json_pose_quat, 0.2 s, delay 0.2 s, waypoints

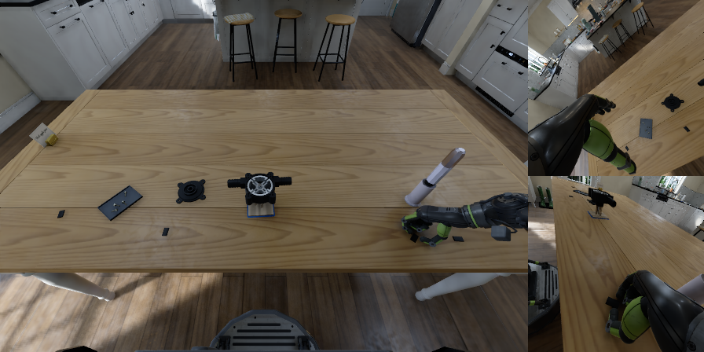R 367 -447 -3, -25 23 -94, 69 72 0, 10, tips 17 29 106, 18 65 108, 6 43 74, -10 40 66, -21 39 60. L 366 444 446, 0 0 -100, -100 0 0, 96, tips 15 12 123, 21 -106 124, 4 -106 125, -13 -107 122, -28 -104 102. Base. Head 0 50. Camera 98 0 601, 64 0 -77, 0 -100 0
{"right": {"position": [0.367, -0.447, -0.003], "rotation": [0.161, -0.368, -0.914, -0.063], "gripper": 0.010, "thumb": [0.017, 0.029, 0.106], "index": [0.018, 0.065, 0.108], "middle": [0.006, 0.043, 0.074], "ring": [-0.010, 0.040, 0.066], "little": [-0.021, 0.039, 0.060]}, "left": {"position": [0.366, 0.444, 0.446], "rotation": [0.001, -0.707, 0.707, 0.001], "gripper": 0.096, "thumb": [0.015, 0.012, 0.123], "index": [0.021, -0.106, 0.124], "middle": [0.004, -0.106, 0.125], "ring": [-0.013, -0.107, 0.122], "little": [-0.028, -0.104, 0.102]}, "base": [0.000, 0.000, 0.000], "head": [0.000, 0.871]}

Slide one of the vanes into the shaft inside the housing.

{"right": {"position": [0.367, -0.448, -0.007], "rotation": [0.160, -0.368, -0.914, -0.063], "thumb": [0.018, 0.028, 0.107], "index": [0.017, 0.065, 0.108], "middle": [0.006, 0.044, 0.074], "little": [-0.021, 0.039, 0.059]}, "left": {"position": [0.365, 0.445, 0.446], "rotation": [0.001, -0.707, 0.707, 0.000]}}
